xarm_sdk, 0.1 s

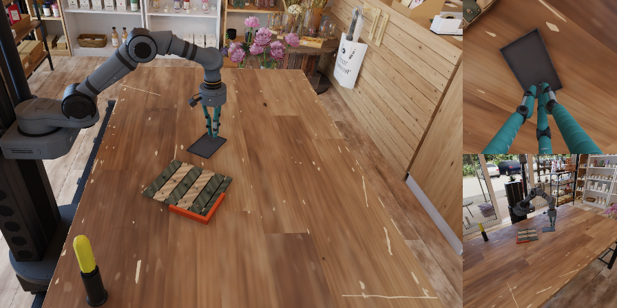R 672 65 39, 6 -1 -100, -96 26 -6, 16. Base. Camera 624 -1090 802, 9 80 -60, 100 -6 6
arm.set_servo_cartesian([671.8, 64.6, 39.3, -176.7, 0.2, -104.9])
arm.set_gripper_position(109)
base.move(0.0, 0.0, 0.0)

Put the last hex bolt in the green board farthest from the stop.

arm.set_servo_cartesian([659.8, 66.2, 37.3, -178.7, 0.3, -105.9])
arm.set_gripper_position(108)
